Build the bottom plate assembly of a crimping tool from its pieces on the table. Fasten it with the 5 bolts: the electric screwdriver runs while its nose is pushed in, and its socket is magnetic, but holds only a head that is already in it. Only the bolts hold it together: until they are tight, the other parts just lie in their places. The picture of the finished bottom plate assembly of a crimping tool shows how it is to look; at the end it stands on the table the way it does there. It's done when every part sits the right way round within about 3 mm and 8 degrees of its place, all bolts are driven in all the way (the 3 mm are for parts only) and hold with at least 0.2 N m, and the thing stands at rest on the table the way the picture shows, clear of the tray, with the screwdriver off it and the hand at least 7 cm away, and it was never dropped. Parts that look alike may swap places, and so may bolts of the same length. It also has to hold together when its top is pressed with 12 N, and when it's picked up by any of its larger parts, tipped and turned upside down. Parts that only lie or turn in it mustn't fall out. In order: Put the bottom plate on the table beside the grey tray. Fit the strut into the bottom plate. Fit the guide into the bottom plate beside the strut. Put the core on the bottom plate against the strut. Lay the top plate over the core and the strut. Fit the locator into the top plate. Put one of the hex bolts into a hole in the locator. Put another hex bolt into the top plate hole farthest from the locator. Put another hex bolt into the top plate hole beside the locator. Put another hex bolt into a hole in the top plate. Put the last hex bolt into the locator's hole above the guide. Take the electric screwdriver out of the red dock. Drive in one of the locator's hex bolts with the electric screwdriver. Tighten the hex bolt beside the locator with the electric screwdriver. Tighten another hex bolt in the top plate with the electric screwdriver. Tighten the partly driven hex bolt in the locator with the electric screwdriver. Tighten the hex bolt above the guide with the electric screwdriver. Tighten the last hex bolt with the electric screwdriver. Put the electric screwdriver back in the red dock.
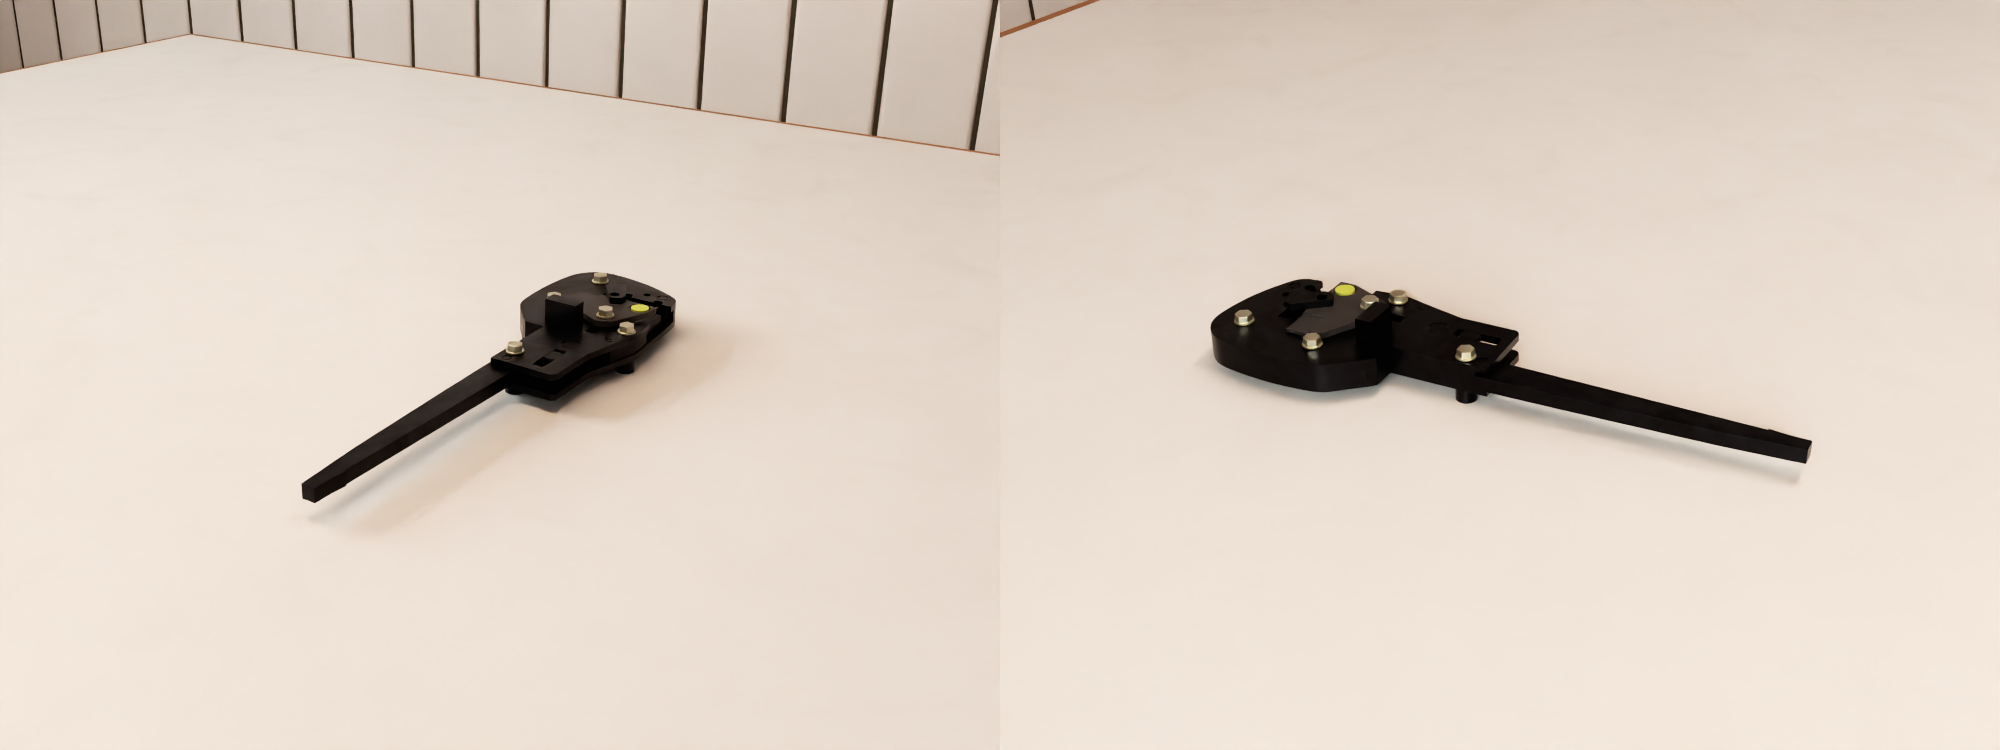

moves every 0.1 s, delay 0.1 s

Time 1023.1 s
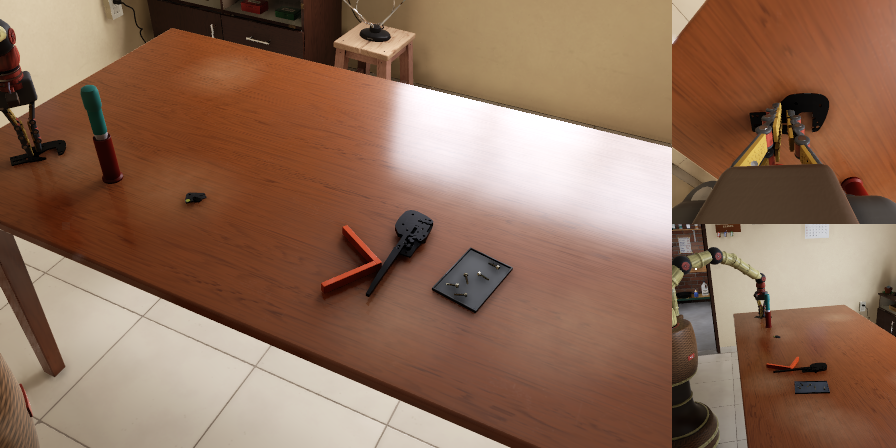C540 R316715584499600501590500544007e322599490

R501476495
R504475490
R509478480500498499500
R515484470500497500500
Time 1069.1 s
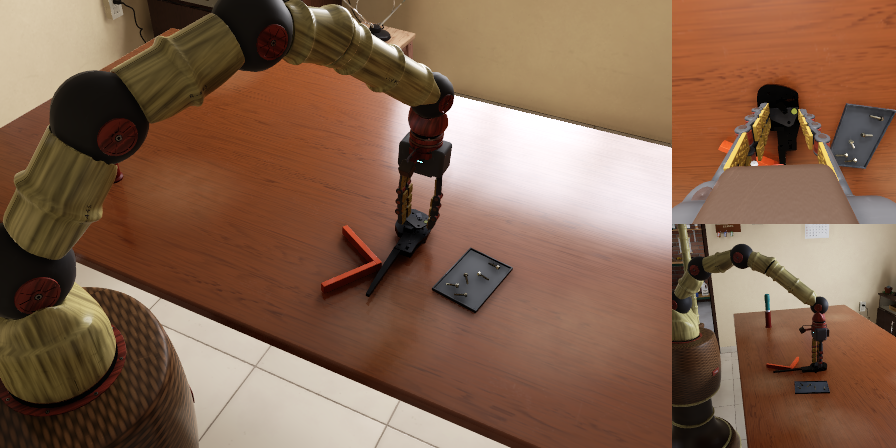C540 R543711508501600501587500451046e470589454

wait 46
R500499499
R500500499501501500500
R500502498501502500500
hold
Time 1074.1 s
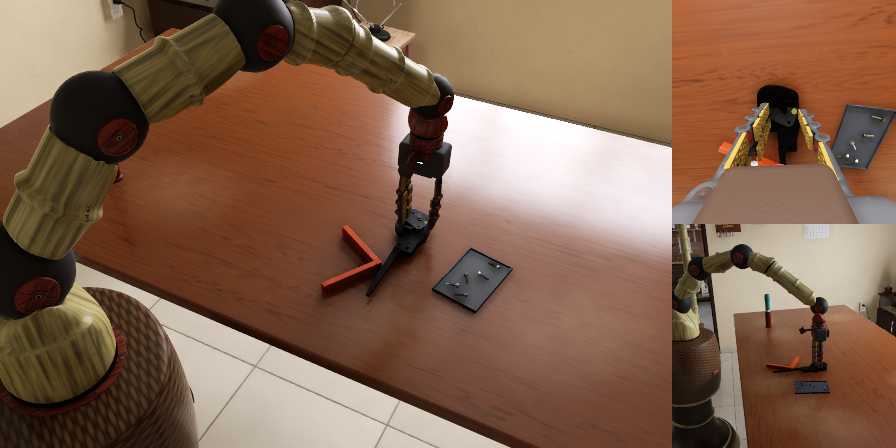C540 R543712508501600501586500449046e470589454

R499501498
hold
R499500499
R500499499
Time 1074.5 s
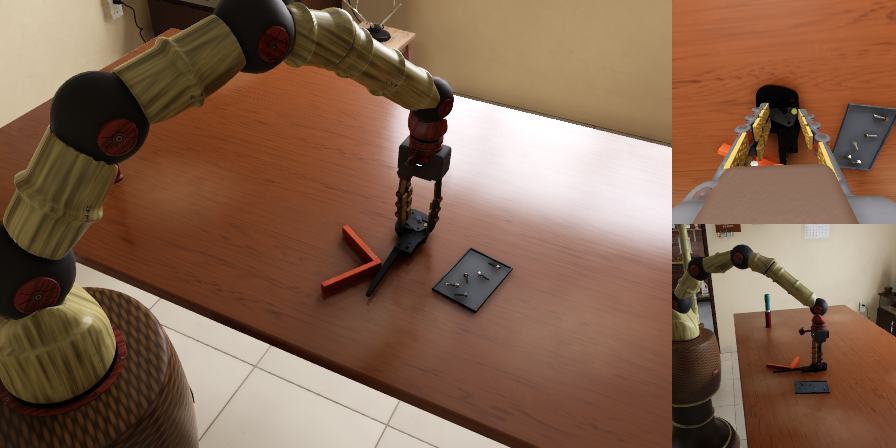C540 R543713508501600502586500449046e470589454

R500500499
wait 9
R500498498500500500514
R500498498500500499507
hold
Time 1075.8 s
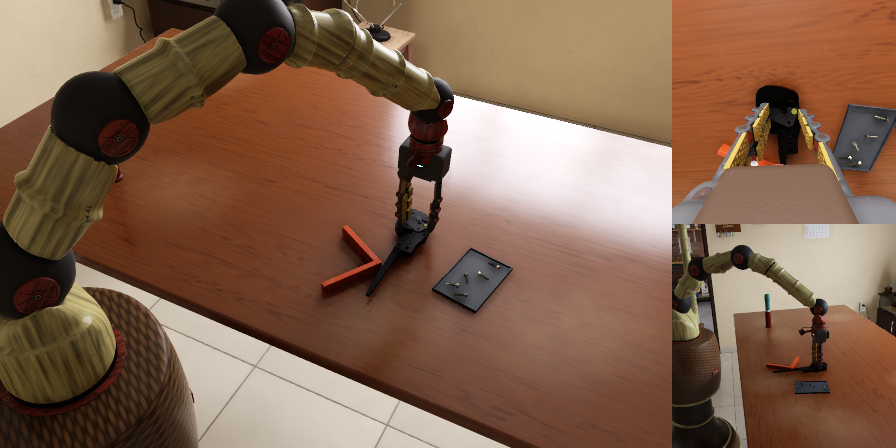C540 R543713508500600502586501449046e470589454

hold
hold
hold
hold
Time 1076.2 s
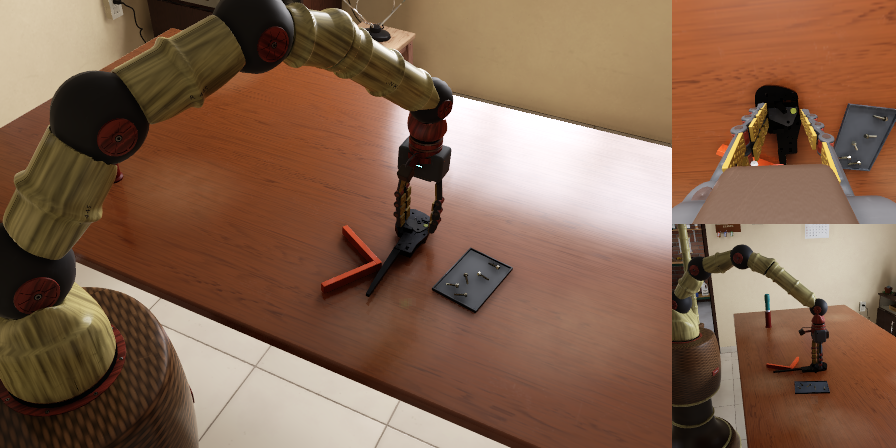C540 R543713508501600502586500449053e470589454

hold
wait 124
R499496499
R499494499
R499490499
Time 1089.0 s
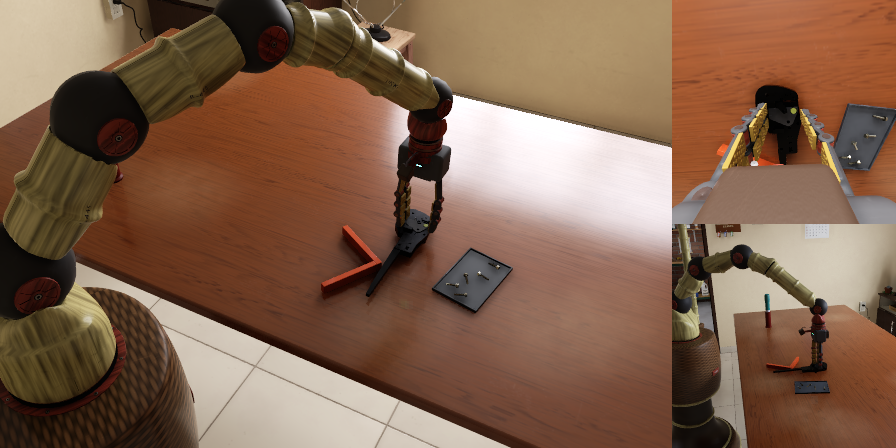C540 R543712508501600502586500449053e470589454

R500487498500501500460
R502485496500506500500
R503486492500512501500
R505491488500519501500
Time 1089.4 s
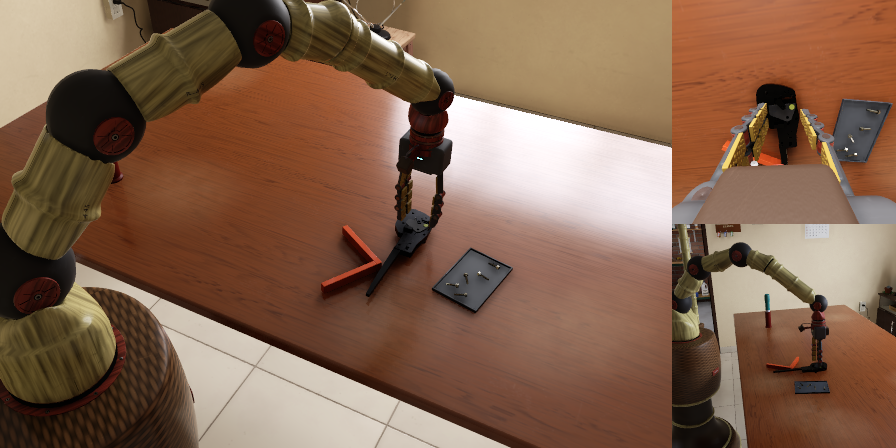C540 R544708507501600501581500442053e469586453

R507495485500525500500
R508498482500531500500
R509497480500534500500
R510498479499536500500
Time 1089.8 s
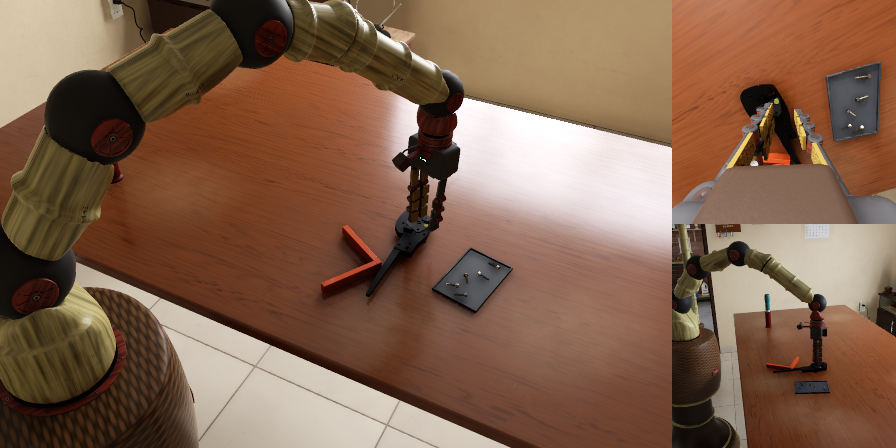C540 R547707500501600501551500414024e471585449

R510498479499536500500
R510499479500537500500
R510498479500537499500
R510498479499536499500
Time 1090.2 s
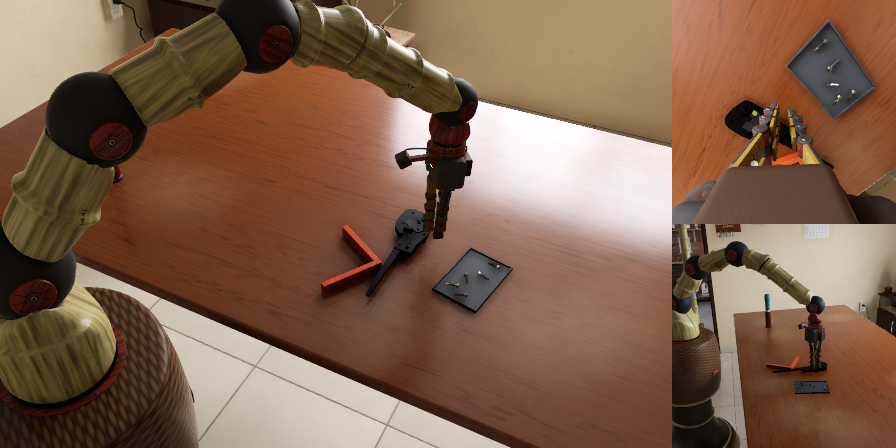C540 R551707492501600499500499400013e473585446

R510498479499536499500
R510498479500537499500
R509498479500537499500
R509498479499536499500
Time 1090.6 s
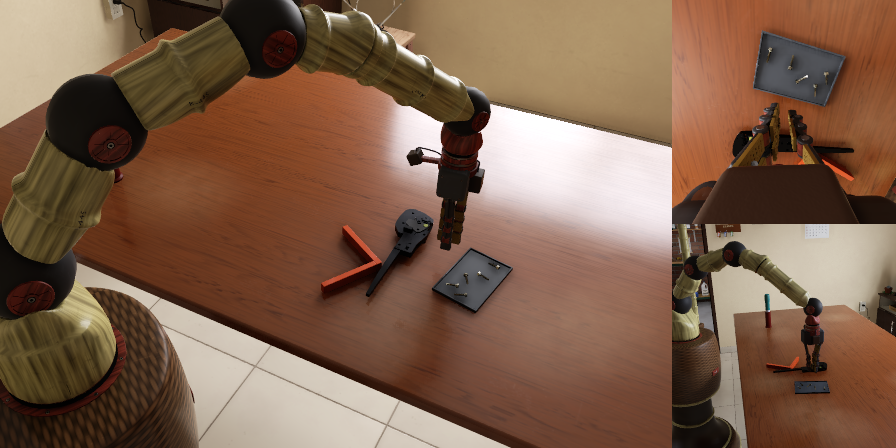C540 R555707484501600498449499414013e475585442

R510498479499536500500
R510498480500535499500
R509498480500534499500
R508499481499534499500
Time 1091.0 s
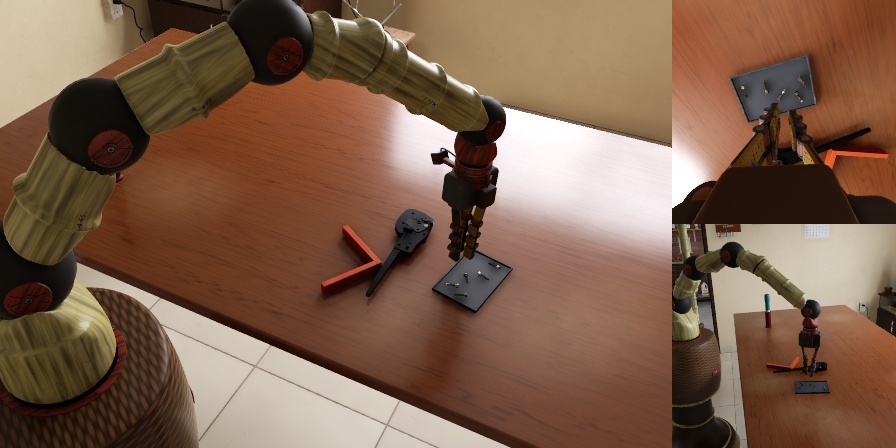C540 R559707476500600497414499449013e477585438

R509499481499535499500
R508501483500531499500
R506502486500524499500
R504503491499516499500
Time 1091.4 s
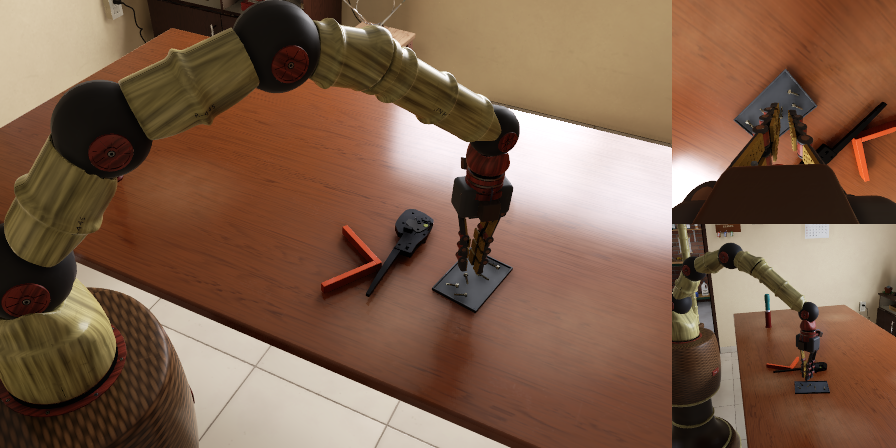C540 R562707469499600496400499490013e479586435

R501502496499509499500
R500501499
R499499499
hold
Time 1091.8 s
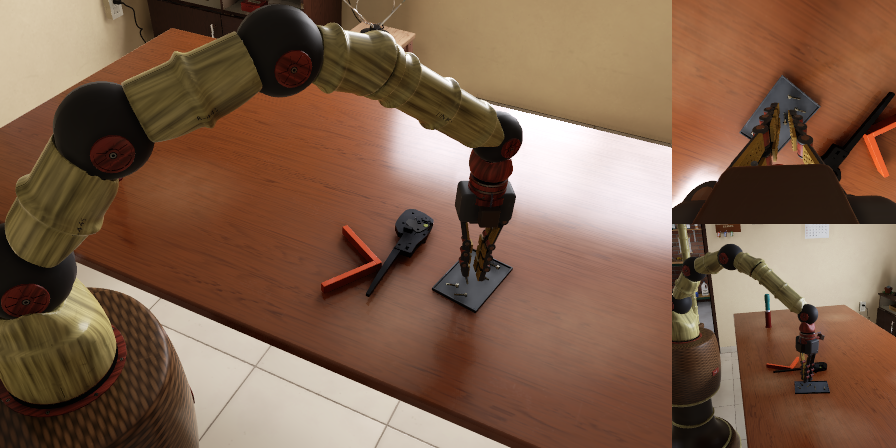C540 R563709469500600495400500499013e480587435

hold
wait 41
R499499501
R499501504
R499504509
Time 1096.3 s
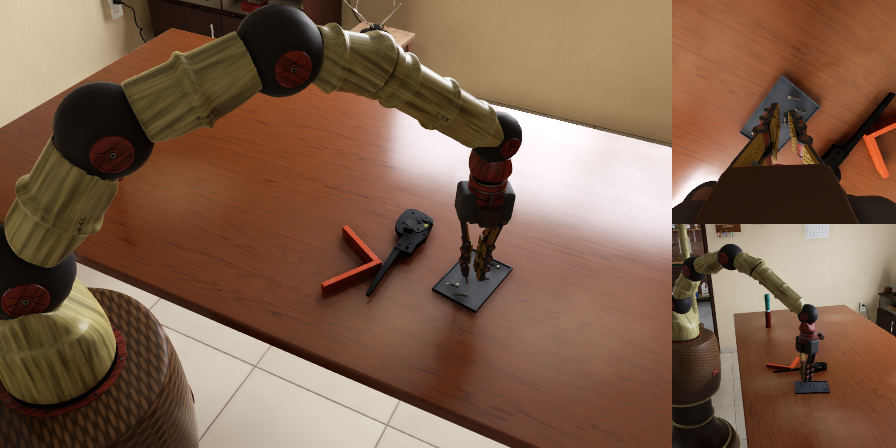C540 R563709469500600495400500498013e480587435

R498508515
R498511517
R498513515
R499511510501500500500
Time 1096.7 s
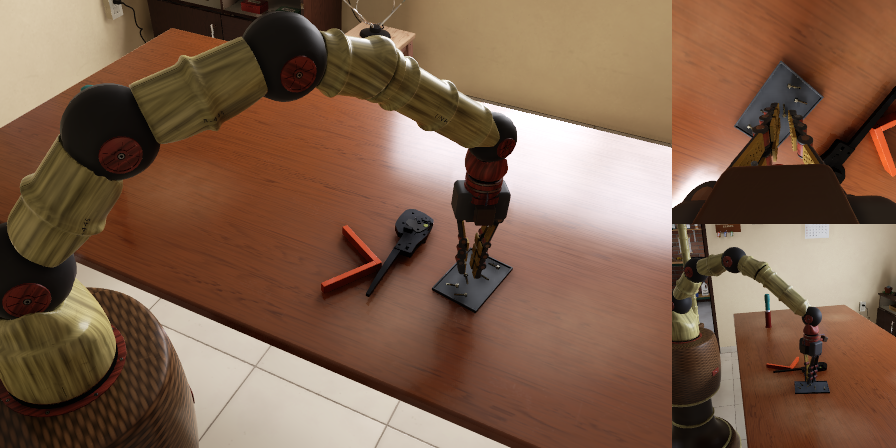C540 R563714476500600495400500498013e481592439

R499510505
R499507501
R499504500
R499502499
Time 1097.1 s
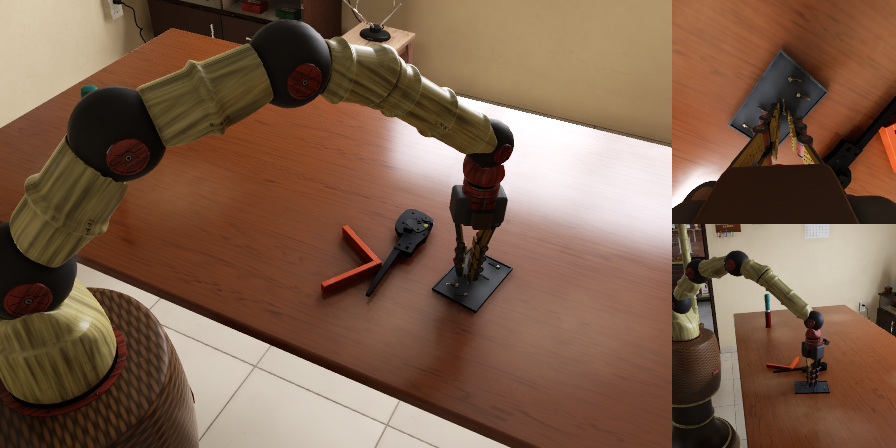C540 R563718477499600495400499498013e482594440

hold
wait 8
R499500499500500500493
hold
hold
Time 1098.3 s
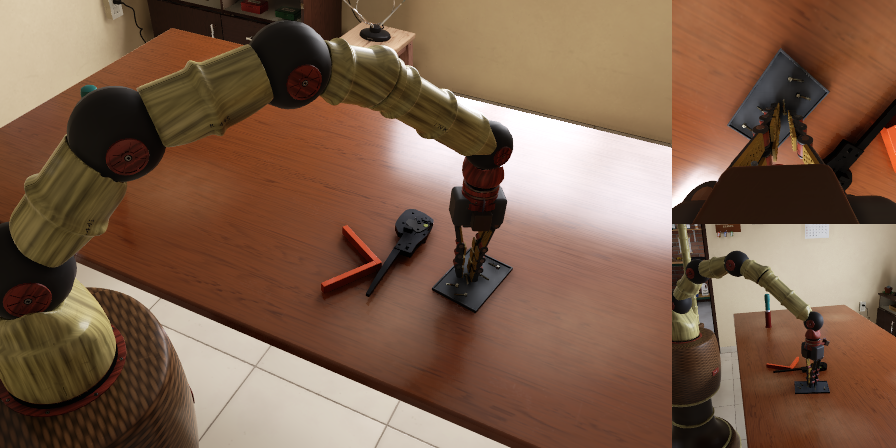C540 R563718477500600496400500498013e482594440

hold
R499499499
hold
R499499499500500500497
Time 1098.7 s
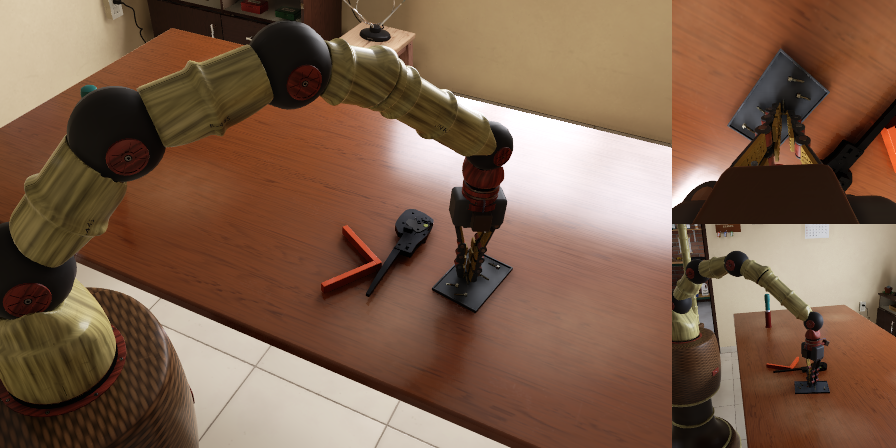C540 R563718477500600496400500498008e482594440

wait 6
R499496500
R499493500
R499487500
R499484499
